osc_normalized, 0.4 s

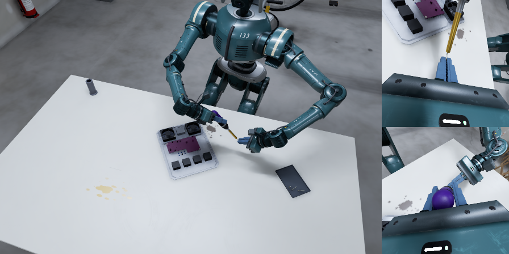R 447 162 212, -55 65 -52, 44 76 48, 32. L 419 264 98, 0 -73 -68, -98 -14 16, 2. Base. Camera 1160 492 1136, -51 -36 -78, -58 82 0

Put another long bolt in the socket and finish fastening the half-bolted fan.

[0.014, 0.019, 0.023, -0.008, 0.005, 0.001, 1.00, 0.015, 0.014, 0.015, -0.008, 0.009, -0.001, 0.72, 0.000, 0.000, 0.000]
